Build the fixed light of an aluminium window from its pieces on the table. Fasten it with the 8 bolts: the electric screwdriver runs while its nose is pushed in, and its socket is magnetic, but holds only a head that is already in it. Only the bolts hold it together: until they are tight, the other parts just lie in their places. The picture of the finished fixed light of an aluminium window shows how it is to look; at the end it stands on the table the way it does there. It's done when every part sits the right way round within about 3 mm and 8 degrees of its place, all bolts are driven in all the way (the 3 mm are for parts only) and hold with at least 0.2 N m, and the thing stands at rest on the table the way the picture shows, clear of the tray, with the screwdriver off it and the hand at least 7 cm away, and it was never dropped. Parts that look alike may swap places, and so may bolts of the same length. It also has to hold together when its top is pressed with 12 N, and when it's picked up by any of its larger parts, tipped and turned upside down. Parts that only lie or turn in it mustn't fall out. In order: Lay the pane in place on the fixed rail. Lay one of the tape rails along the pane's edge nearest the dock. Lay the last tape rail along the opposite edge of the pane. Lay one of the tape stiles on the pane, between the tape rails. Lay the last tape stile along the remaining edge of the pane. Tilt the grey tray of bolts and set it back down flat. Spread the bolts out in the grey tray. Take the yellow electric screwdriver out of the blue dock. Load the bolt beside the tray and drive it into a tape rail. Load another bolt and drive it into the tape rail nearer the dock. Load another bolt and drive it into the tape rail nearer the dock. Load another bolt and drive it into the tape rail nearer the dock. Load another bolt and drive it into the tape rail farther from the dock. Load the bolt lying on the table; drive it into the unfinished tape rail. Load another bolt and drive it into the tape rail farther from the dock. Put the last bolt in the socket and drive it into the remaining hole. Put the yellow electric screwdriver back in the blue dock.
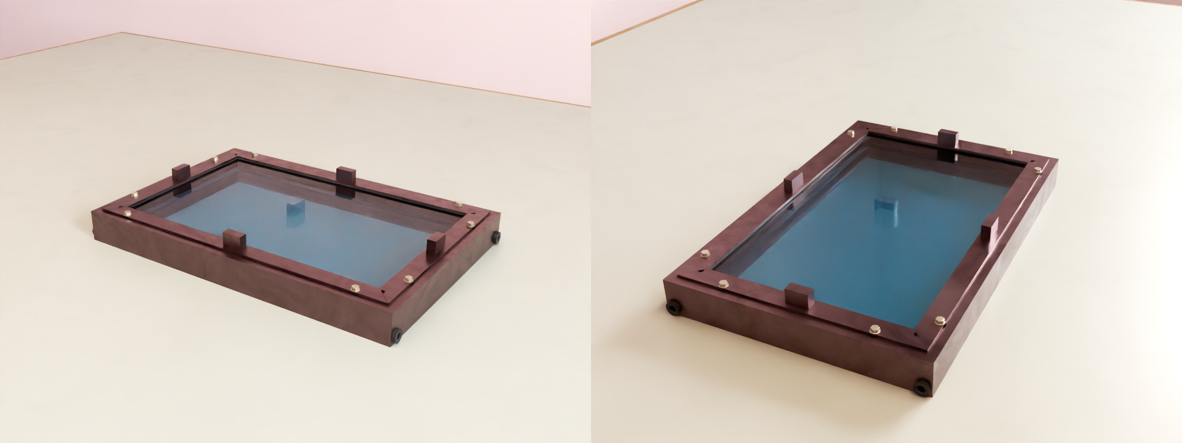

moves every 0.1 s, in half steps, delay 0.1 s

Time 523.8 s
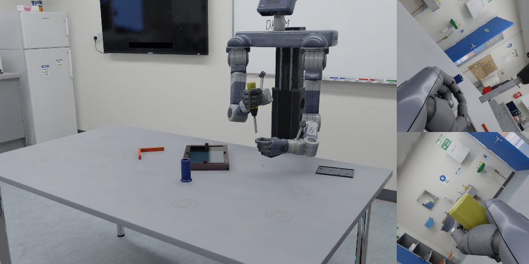C514 R561563657524489403403495477000t536563603i519535571m505534571r491529568l479528567e552605777 L560613670413489547548499588000t517459605i519449608m506456568r490458560l478459555e639611743

Ri501509482 L500500503
Rt497511493 Ll501501501
hold
hold
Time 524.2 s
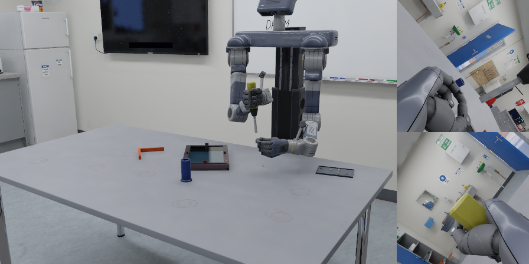C514 R560563657524489403403495477000t535563603i519535571m505534571r491529568l479528567e552605777 L560613670411488544544499590000t517459605i519449608m506456568r490459561l479460555e640611745

Rm501510483
hold
Rr499513483
Rt498511494
hold
hold
hold
Rt499512492i502509482
Rm500510484
Lm500500501
hold
hold
hold
Ri501509482
hold
hold
hold
hold
Rm499510484
hold
hold
hold
hold
Rt497511493
hold
Rm500510484
Ri501509482
hold
hold
hold
Rt498511493l498512477
hold
hold
Rr498513482
hold
hold
Rm501510484
hold
hold
Rl499512477
Rr499513482
hold
Rt499511493
hold
Rm500510484
hold
hold
hold
hold
hold
Rt498511493
Rm499510483
hold
hold
Rt497511494
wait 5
R491496511501504502500m500510484
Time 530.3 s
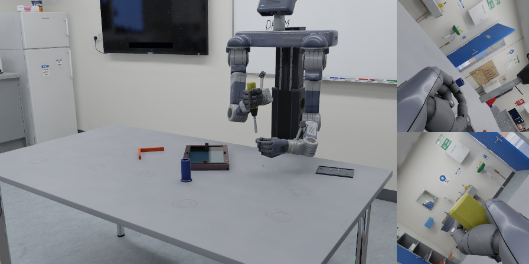C514 R561563657524489403403495477000t536562604i520535571m505534571r491529568l479528567e552605777 L560613670411488544544499590000t517459605i519449608m506456569r490459561l479460556e640611745

R476496521501508502500
R455496533504512502500
R437498540504518502500t498512492
R425498545503522503500
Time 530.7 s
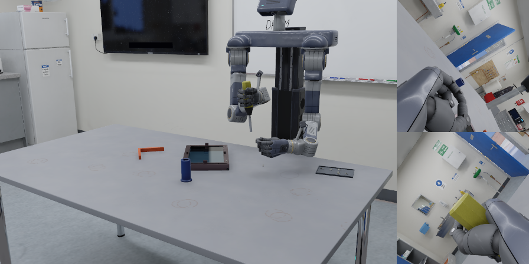C514 R553563661517491402402494484000t536562604i520535571m505534571r491529568l479528567e552606780 L561613670411488544544499590000t517459605i519449608m506456569r490459561l479460556e640611745

R418496548503524503500
R415494551504524502500
R416494550504524502500
R415494551503524503500m501510484
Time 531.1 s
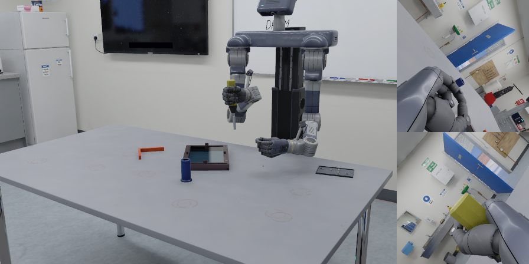C514 R534562671499493400400492501000t536563603i520535571m505534571r491529568l479528567e551609786 L560613670411488544544499590000t517459605i519449608m506456569r490459561l479460556e640611745

R413494549503524503500r498513483
R413494549504524502500
R416496550504524502500
R416498552503526503500
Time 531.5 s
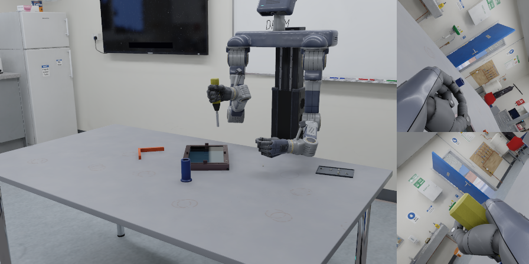C514 R515562682482494402402490519000t536563603i520535571m506534571r491529568l479528567e551610792 L560613670411488544544499590000t517459605i519449608m506456569r490459561l479460556e640611745

R416498552503526503500
R415496551504524502500m500510484
R415494548504524502500
R415496548504524502500
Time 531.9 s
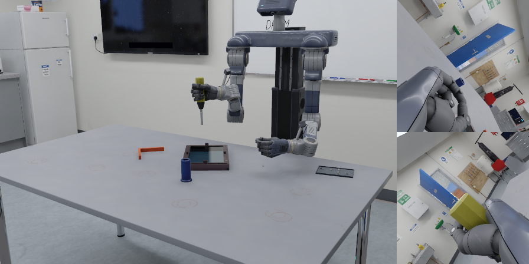C514 R493561694462495408409487538000t536563603i520535571m506534571r491529568l479528567e550610795 L560613670411488544544499590000t517459605i519449608m506456569r490459561l479460556e640611745

R415496548504526502500t499511493
R419496547503524500500
R427496543503522500500
R443498535501518502500
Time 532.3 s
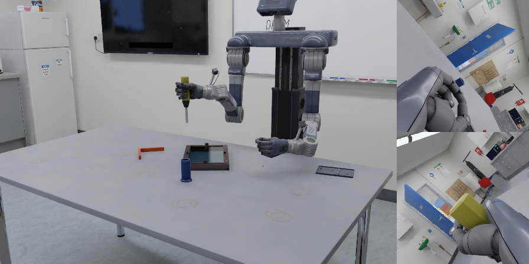C514 R474561704446496416417485554000t536563603i520535571m506534571r491529568l479528567e549610793 L560613670411488544544499590000t517459605i519449608m506456569r490459561l479460556e640611745

R460496524501512502500t498511493
R479496512503506500500
Rm499510484
Rr499513483
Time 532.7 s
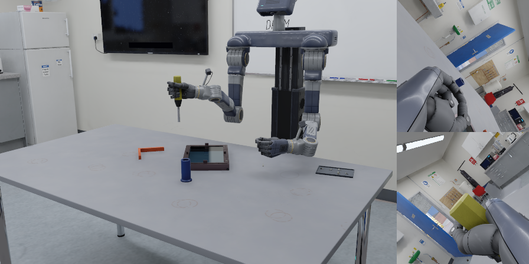C514 R468561707442496419420484558000t536563603i520535571m506534571r491529568l479528567e548610792 L560613670411488544544499590000t517459605i519449608m506456569r490459561l479460556e640611745

R503498503
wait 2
R501496502500500497500i500509482
hold
Rm500510484
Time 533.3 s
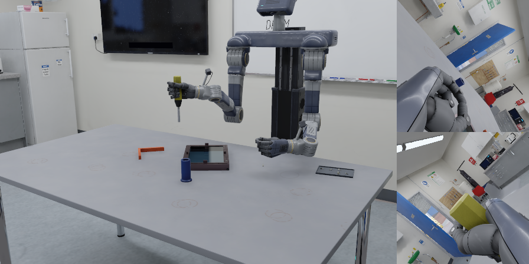C514 R468561707442496419420485558000t536563603i519535571m505534571r491529568l479528567e548610792 L560613670411488544544499590000t517459605i519449608m506456569r490459561l479460556e640611745

hold
Rt498511493
Ri501509482
hold
hold
Rt497511493
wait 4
Rm501510484
hold
hold
Rt498511494
L513500497t500501500i500501499m500500501r500500501l500500501
L526502491499500498500t500503501i499496500m500500502r500500502l500500502
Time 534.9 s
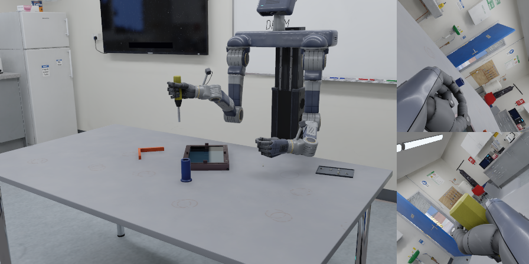C514 R468561707442496419420485558000t535563604i519535571m506534571r491529568l479528567e548610792 L561613670411488544544499590000t517459605i519449608m506457569r490459561l479460556e639611745

Ri502509482m500510484 L533502496490502485500t500506501i499493500m500501504r500501503l500500504
L532498507480504467500i499493500r500501503l500501503
L525496518473504455500m500500502r500500502l500500502
Rt498512492 L521496524467504449500m500499502r500500502
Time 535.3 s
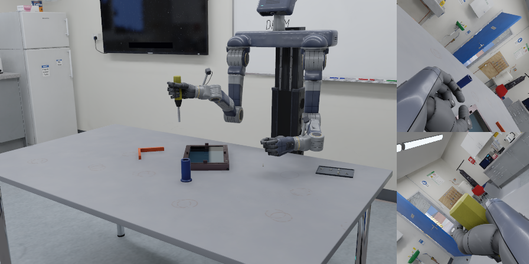C514 R468561707442496419420485558000t536562604i520535571m506534571r491529568l479528567e548610792 L567614670411507546546501589000t517464606i518442608m506457573r490460564l479461559e639611745

Rr498513482 L518496527466506445500t500501500
L516496528466506445500
Rt498511493 L513498528466506445500
Ri501509482 L512498529468506446500
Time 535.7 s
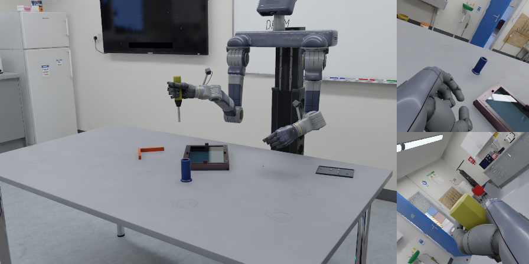C514 R468561707442496419420485558000t536563604i520535571m506534571r491529568l479528567e548610792 L571615675426553541550503587002t517465606i518441608m506457574r490460566l478461560e641611749

Rm499510484 L513498531468506446500
L511500532466506445500
L511502532466506445500
L513504531466506445500
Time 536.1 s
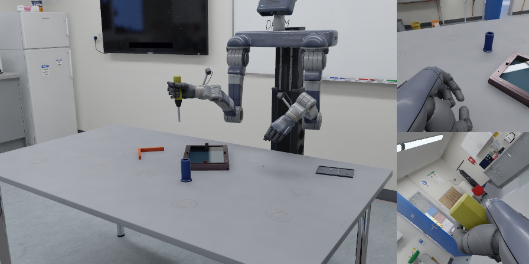C514 R468561707442496419420485558000t536563604i520535571m505534571r491529568l479528567e548610792 L575616681456586526555503583002t517465606i518441608m506456574r490460566l478461560e642611750

L513504528467506449500
L511504525471506454500
L508502519478504464500
Rm500510484 L506500513484502474500
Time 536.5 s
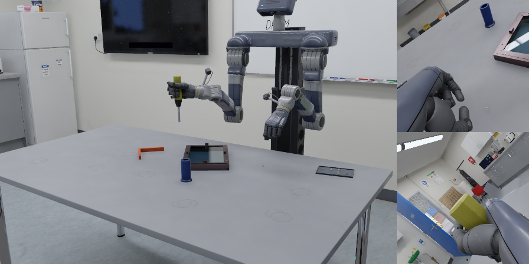C514 R468561708442496419420485558000t536563604i520535571m505534571r491529568l479528567e548610792 L578618686491599505559501581002t517465606i518441608m506456574r490460566l478461560e644611749

Rr499513483 L504500507491500486500
hold
hold
Rt499511493
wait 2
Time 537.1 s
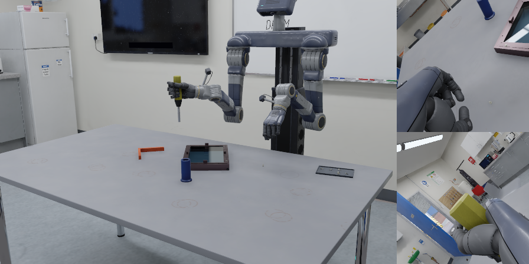C514 R468561707442496419420485558000t536563603i520535571m506534571r491529568l479528567e548610792 L579618687500600500559500580002t517465606i518441608m506456574r490460566l478461560e644611748

Rt498511493
hold
hold
hold
hold
hold
Rm501510484
hold
hold
hold
Rt497511493
hold
Rm500510484
hold
hold
hold
hold
Rm499510484
Ri500509482
hold
hold
hold
hold
Ri501509482
hold
Rm500510484r498513482
hold
Rt499511493
hold
hold
hold
hold
Rm501510484
Ri502509482
hold
Rt498511494
hold
Rr499513483
Rm500510484
Ri501509482
hold
hold
hold
Rt497512492
Rm499510484
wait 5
Rt498511493
hold
hold
Rm500510484
hold
L501504502t500502500i500498500
L499516498500496500500
L496532493502492499500
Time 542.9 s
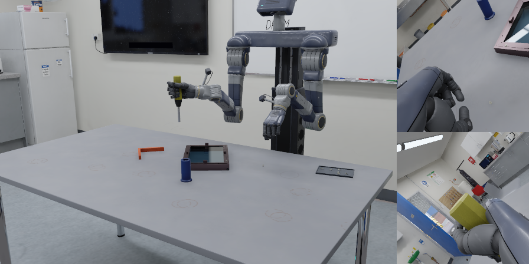C514 R468561707442496419420485558000t536563603i520535571m505534571r491529568l479528567e548610792 L579619687500600500559500581003t517466606i518440608m506456574r490460566l478461560e645611749

L494548490502488499500
L491560489502486499500
Ri501509482 L491564489500484500500
L493558488500486500500
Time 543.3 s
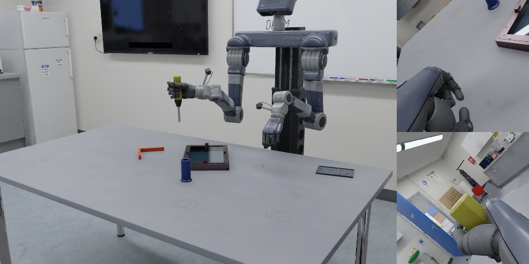C514 R468561707442496419420485558000t536563603i520535571m505534571r491529568l479528567e548610792 L577630684501600501551498586005t517467606i518439608m506456575r490460566l478461560e646611750

L494544490500490500500
L496528493500492500500
L500512497
hold
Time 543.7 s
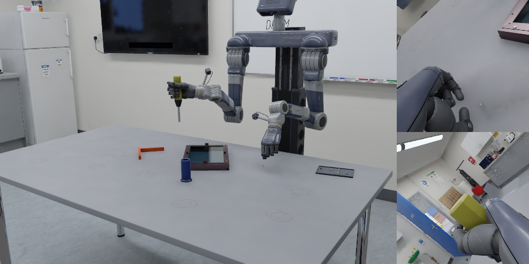C514 R468561707442496419420485558000t536563603i520535571m505534571r491529568l479528567e548610792 L575639682501600502545498589005t517467606i518439608m506456575r490460566l478461560e646611750

hold
hold
Rm501510484r498513482
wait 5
Rm500510484
hold
hold
L497502503499508498500
L494504505497518497500
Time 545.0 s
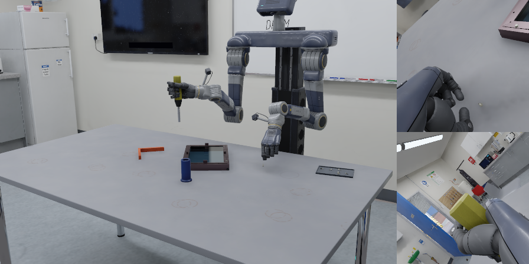C514 R468561707442496419420485558000t536563603i520535571m506534571r491529568l479528567e548610792 L575639682501600502545498589005t517467606i518439608m506456575r490460566l478461560e646611750

L491506505495530494500
L490510506492538491500
Rm499510484 L488512507494536492500
L491514508495528494500
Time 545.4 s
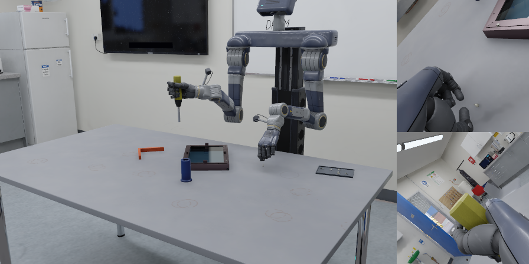C514 R468561707442496419420485558000t536563603i520535571m506534571r491529568l479528567e548610792 L573641683507600497565498576005t517467606i518439608m506456575r490460566l478461560e646611750

L495516504496516495500
L500518503499506498500
L501516502
L501516502
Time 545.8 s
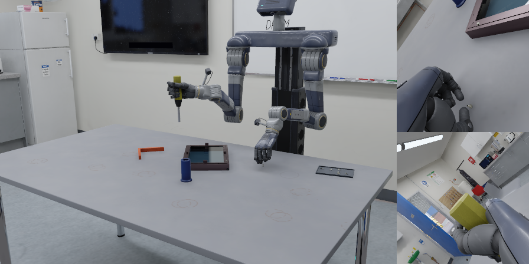C514 R468561707442496419420485558000t536563603i520535571m505534571r491529568l479528567e548610792 L572644683509599494572498569005t517467606i518439608m506456575r490460566l478461560e646611751

L501516502
Rr499513483 L503514503
Rm500510484
L501502502
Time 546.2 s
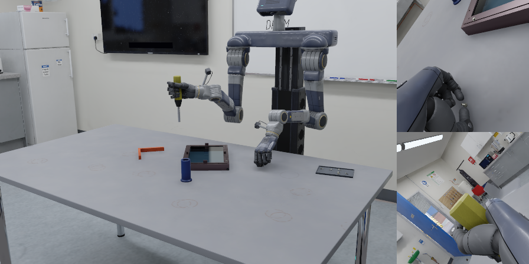C514 R468561707442496419420485558000t536563603i520535571m505534571r491529568l479528567e548610792 L572648683509599494572498569005t517467606i518439608m506456575r490460566l478461560e647610752

hold
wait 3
Lt500495500i500505500
hold
hold
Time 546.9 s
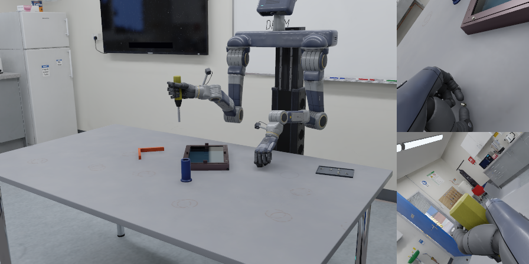C514 R468561707442496419420485558000t536563603i520535571m505534571r491529568l479528567e548610792 L572648683508599494572498569002t517465606i518441608m506456575r490460566l478461560e647610752

Li500505500
Li500505500
Rm501510484 Lt500499500
Lt500502499i500501499
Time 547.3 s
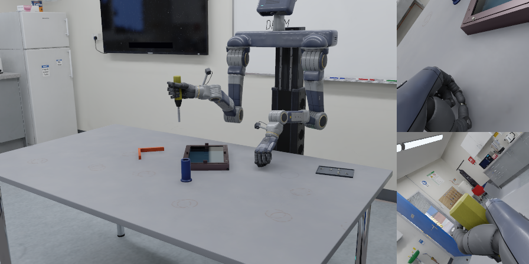C514 R468561708442496419420485558000t536563603i520535571m505534571r491529568l479528567e548610792 L572648683508599494572498569000t517463607i519446608m506456574r490460566l478461560e647610752

Lt501499498i501502498m500500498r500499498l501500498
Lm500500497r500500497
Lt501497499i501503499m500500497l501500497
Lm500500497r500500497
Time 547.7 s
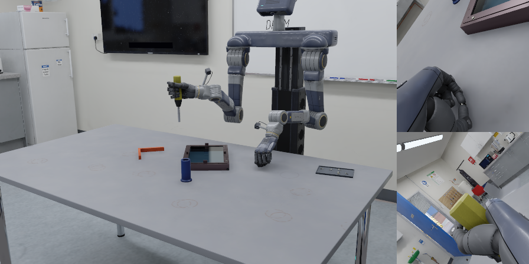C514 R468561707442496419420485558000t536563603i520535571m506534571r491529568l479528567e548610792 L572648683509599494572498569000t518463605i519446607m506456572r490460564l479461558e647610752

Rm500510484 Li500503499m500500497r500500497l500500498
Rt499511493 Lt500498499m500500497l500500498
Lm500500497r500499498
Lm500500497l500499498
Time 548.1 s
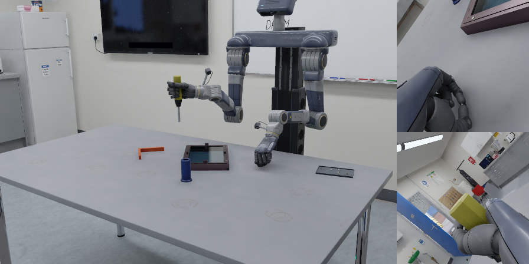C514 R468561708442496419420485558000t536563603i520535571m506534571r491529568l479528567e548610792 L572648684509599494572498569000t518463606i519447607m506456569r490460561l479460555e647610752

L503498500504500505500
L503496500510500512500r500499499
Rt498511493m499510484 L504494499518500519500
L506492498528500526500
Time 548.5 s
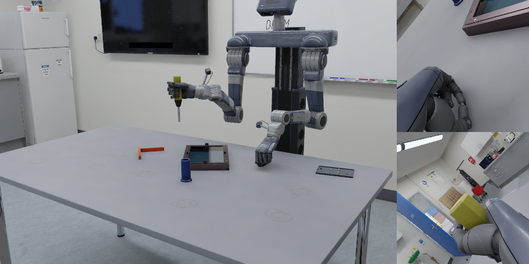C514 R468561707442496419420485558000t537563603i520535571m506534571r491529568l479528567e548610792 L572648684503600500572498569000t518463606i519447607m507456566r490459560l479460554e647610752

L506492498533500533500
L504494499537500537500
L503496497538500539500
Rt497511494 L505496496539500537500
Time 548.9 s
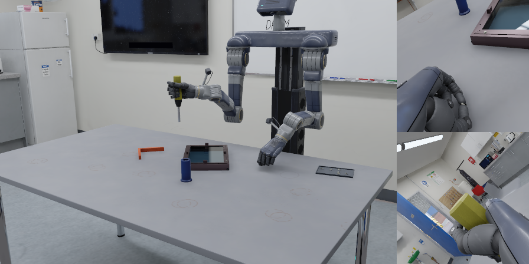C514 R468561707442496419420485558000t536563603i520535571m505534571r491529568l479528567e548610792 L572647684479594525573499569000t518463606i519447607m507456566r490458559l479460554e645611752

L504498499538500536500
L503498500534500534500
L503500500528500526500
L503498500518500519500
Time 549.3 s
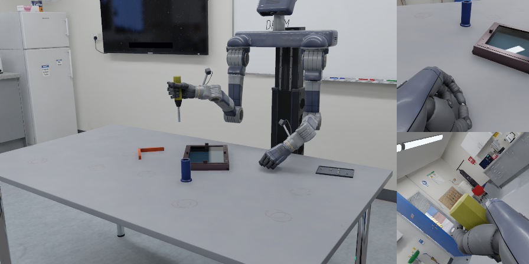C514 R468561707442496419420485558000t536562604i520535571m505534571r491529568l479528567e548610792 L572646684456576548573499568000t518463606i519447607m507456566r490458559l479460554e641611749

Rm500510484 L501498502512500511500t500497499
hold
Rt498512492
hold
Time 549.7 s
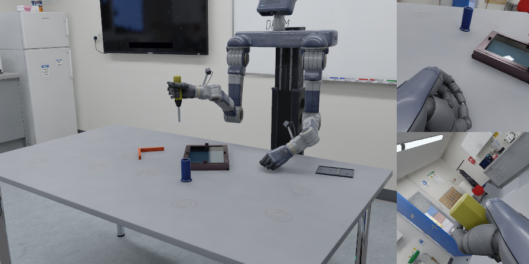C514 R468561708442496419420485558000t536562604i520535571m505534571r491529568l479528567e548610792 L572645684451569553573499568000t517463606i519447607m507456566r490458559l479460553e640611747

hold
hold
Rr498513482 Lt500498499
Lt500499500i500501500
Rt498511493 Lt500501500i500499500
